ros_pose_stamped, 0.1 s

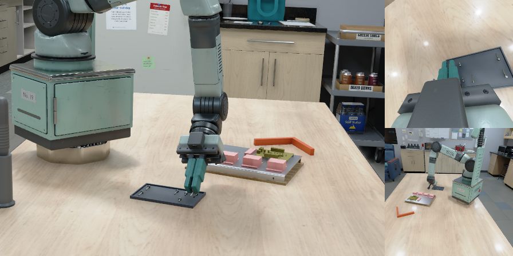R 461 16 40, 44 -62 -65, -87 -47 -14, 6. Camera 1439 -890 502, -71 66 -24, 67 74 4
pose: {position: {x: 0.4605, y: 0.0159, z: 0.0396}, orientation: {x: 0.765, y: -0.488, z: 0.390, w: 0.158}}
gripper: {position: 0.0060}

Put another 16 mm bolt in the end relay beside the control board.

pose: {position: {x: 0.4638, y: 0.0342, z: 0.0607}, orientation: {x: 0.790, y: -0.513, z: 0.329, w: 0.066}}
gripper: {position: 0.0001}
